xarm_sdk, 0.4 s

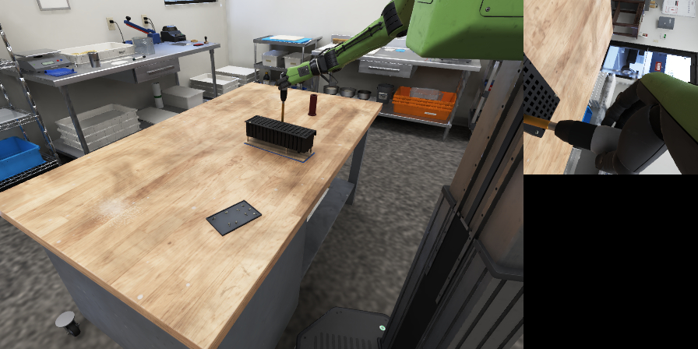R 393 -687 271, 61 -61 -51, 71 71 1, 27, tips 13 23 124, 23 66 125, 6 65 124, -10 43 56. Base. Camera 275 518 606, 15 -83 -54, -99 -17 0
arm.set_servo_cartesian([393.0, -686.7, 271.4, 179.1, 59.6, 134.4])
arm.set_gripper_position(239)
arm.move_thumb(13.2, 23.5, 124.4)
arm.move_index(23.4, 66.0, 125.1)
arm.move_middle(5.8, 64.9, 124.4)
arm.move_ring(-10.0, 43.0, 55.9)
base.move(0.0, 0.0, 0.0)

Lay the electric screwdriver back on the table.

arm.set_servo_cartesian([391.5, -687.0, 276.6, 178.7, 59.0, 135.6])
arm.set_gripper_position(108)
arm.move_thumb(23.3, 61.7, 108.4)
arm.move_index(21.3, 49.9, 119.9)
arm.move_middle(5.5, 51.8, 118.9)
arm.move_ring(-9.9, 42.7, 55.7)
